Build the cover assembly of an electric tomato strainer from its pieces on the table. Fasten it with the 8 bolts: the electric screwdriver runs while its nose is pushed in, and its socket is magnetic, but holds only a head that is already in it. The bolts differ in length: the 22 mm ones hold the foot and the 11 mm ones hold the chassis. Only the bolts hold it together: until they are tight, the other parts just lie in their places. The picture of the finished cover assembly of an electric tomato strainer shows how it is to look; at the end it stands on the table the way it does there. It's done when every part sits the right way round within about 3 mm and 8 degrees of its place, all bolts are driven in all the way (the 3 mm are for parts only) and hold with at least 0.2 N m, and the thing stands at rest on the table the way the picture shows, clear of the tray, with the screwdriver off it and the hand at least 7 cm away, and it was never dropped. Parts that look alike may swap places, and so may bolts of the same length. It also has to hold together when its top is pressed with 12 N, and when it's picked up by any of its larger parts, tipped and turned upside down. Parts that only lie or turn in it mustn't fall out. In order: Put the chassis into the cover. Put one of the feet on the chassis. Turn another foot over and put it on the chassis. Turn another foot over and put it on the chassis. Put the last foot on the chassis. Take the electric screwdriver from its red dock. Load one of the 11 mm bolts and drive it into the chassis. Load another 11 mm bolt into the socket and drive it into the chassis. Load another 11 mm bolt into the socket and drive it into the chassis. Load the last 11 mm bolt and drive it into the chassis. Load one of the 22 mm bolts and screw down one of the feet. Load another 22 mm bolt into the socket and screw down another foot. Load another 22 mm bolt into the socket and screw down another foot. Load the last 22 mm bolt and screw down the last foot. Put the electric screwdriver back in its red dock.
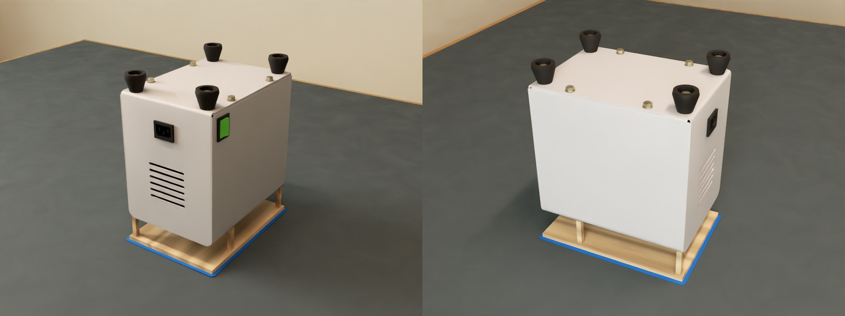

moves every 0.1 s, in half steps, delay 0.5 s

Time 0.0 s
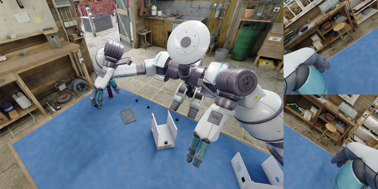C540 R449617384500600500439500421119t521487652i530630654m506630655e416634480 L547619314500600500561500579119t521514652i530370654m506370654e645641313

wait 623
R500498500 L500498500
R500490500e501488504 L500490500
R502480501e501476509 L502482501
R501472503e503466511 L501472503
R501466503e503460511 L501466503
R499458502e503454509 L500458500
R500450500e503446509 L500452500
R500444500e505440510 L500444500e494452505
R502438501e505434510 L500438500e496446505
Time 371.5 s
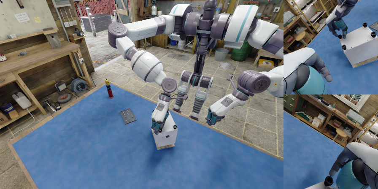C540 R517660362496599489439489421017t522532652i523586655m509554591e460559463 L588643359509600504592491538019t521469653i523414655m508445593e723587369

R500466500t500508499
R502478501
R500490500
hold
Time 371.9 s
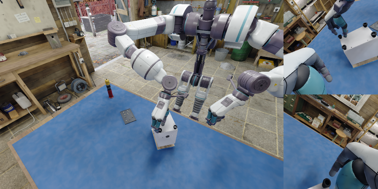C540 R517654363496599489439489421027t522522654i523586655m508554592e460556464 L588643359508600504592491538019t521469653i523414655m508445593e723587369

hold
R500502500
hold
hold
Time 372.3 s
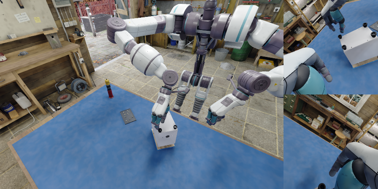C540 R517649363496599489439489421019t522530653i523586655m508554592e459553465 L588643359508600504592491538019t521469653i523414655m508445593e723587369

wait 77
B500497500
B499493500
B497488500
B496483500
B496478500
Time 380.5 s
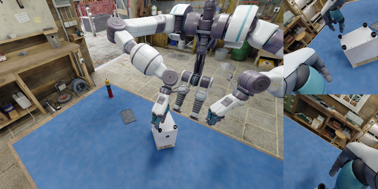C540 R517649363496599489439489421019t522530653i523586655m508554592e459552465 L588643359509600504592491538019t521469653i523414655m508445593e723587369

B495474500
B494471500
B493468500
B493466500
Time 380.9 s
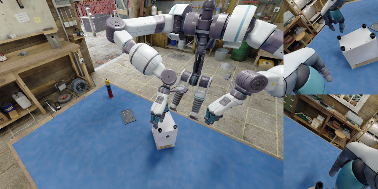C540 R514649366496599490439489421019t522530653i523586655m508554592e456552469 L585643362508600504592491538019t521469653i523414655m508445593e720587372

B493464500
B493463500
B492463500
B492463500
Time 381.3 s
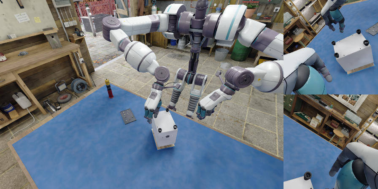C540 R507649374496599490439489421019t522530653i523586655m508554592e450552475 L578643371508600504592491538019t521469653i523414655m508445593e714587379

B493464500
B493465500
B493468499
B494471499
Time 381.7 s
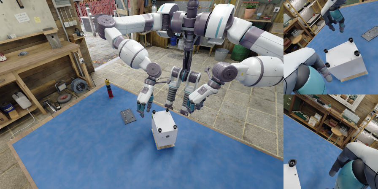C540 R495649388496599489439489421019t522530653i523586655m508554592e437552490 L566643384509600504592491538019t521469653i523414655m508445593e701587394

B495475500
B496479501
B497483500
B498488500
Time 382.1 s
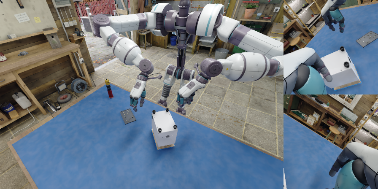C540 R485649400496599489439489421019t522530653i523586655m508554592e427552502 L556643396509600504592491538019t521469653i523414655m508445593e691587405

B498493500
hold
hold
hold
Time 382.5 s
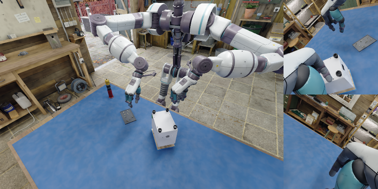C540 R478649407496599489439489421019t522530653i523586655m508554592e421552509 L549643403509600504592491538019t521469653i523414655m508445593e684587412

hold
hold
hold
hold
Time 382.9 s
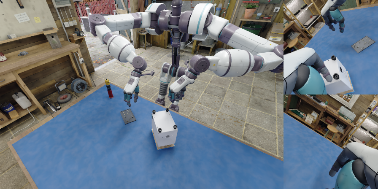C540 R477649409496599489439489421019t522530653i523586655m508554592e420552511 L548643405509600504592491538019t521469653i523414655m508445593e683587414

hold
hold
hold
hold
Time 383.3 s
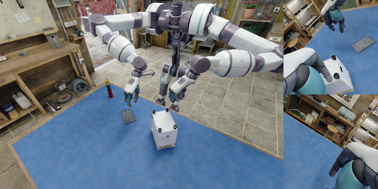C540 R477649408496599489439489421019t522530653i523586655m508554592e420552511 L548643405509600504592491538019t521469653i523414655m508445593e683587414

hold
hold
hold
hold
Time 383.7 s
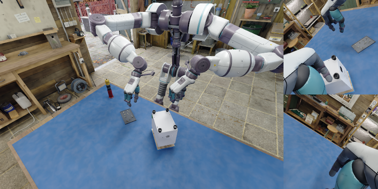C540 R477649408496599489439489421019t522530653i523586655m508554592e420552511 L549643405509600504592491538019t521469653i523414655m508445593e683587414

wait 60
Lt501501501i500498501m500500501
Lt500510502i500488502m499500513
Lt500526502i502474502m498482542
Lt500534500i505468500m499455556
Lt501533497i510470497m499430546
Lt501522496i508481496m502448521
Li506490498m502465504
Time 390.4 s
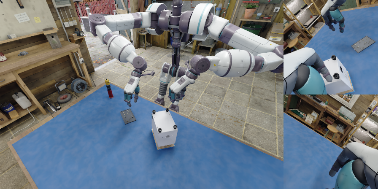C540 R477649408496599489439489421019t522530653i523586655m508554592e420552511 L549643405509600504592491538021t521470653i523413655m508446593e683587414

Lt500505499m502486499
hold
hold
hold
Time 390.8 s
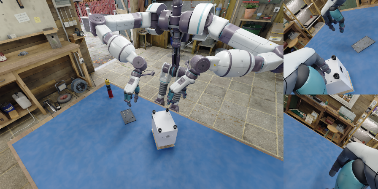C540 R477649408496599489439489421019t522530653i523586655m508554592e420552511 L549643405509600504592491538101t521506654i530377655m507392654e683587414

Ri500501500
Rt499494502i499509502
Rt499479503i498524502
Rt500468501i499532500
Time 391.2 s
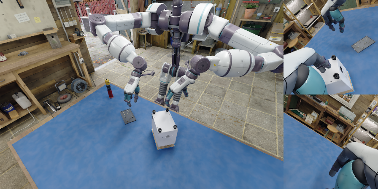C540 R477649408496599489439489421019t522530653i523586655m508554592e420552511 L549643405509600504592491538119t521514652i533370654m509370654e683587414

Rt501467498i500530497
Rt500474496i500522496
Rt500485497i500512497
hold
hold
